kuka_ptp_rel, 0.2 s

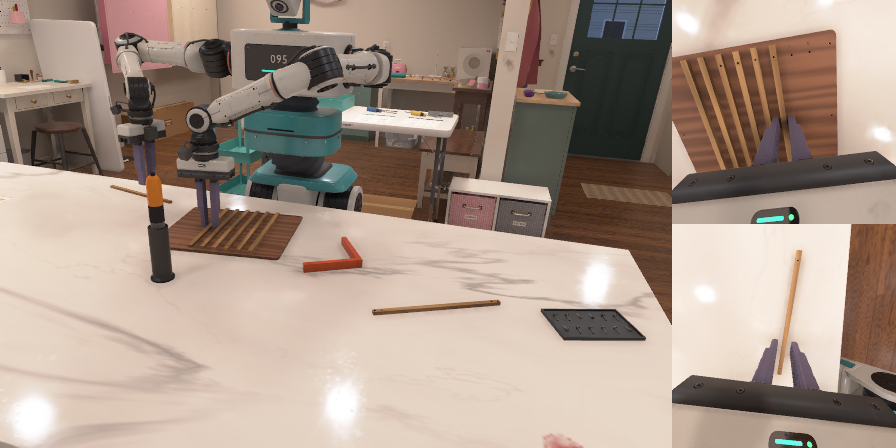R joints 62 97 -82 138 -103 74 145, 260 -369 57, 0 0 -100, -98 21 0, 24. L joints 94 -6 -116 79 -80 66 91, 412 -76 24, -1 1 -100, 15 -99 -1, 17. Torso joints 327. Base. Camera 1454 561 495, -89 -26 -37, -30 95 4

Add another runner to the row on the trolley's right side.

R: PTP_REL {A1 -1.12, A2 3.15, A3 -0.84, A4 -1.73, A5 0.34, A6 -2.75, A7 -4.53}
L: PTP_REL {A1 2.87, A2 2.66, A3 1.55, A4 3.57, A5 1.19, A6 1.50, A7 0.25}
L: GRIP(24.5)
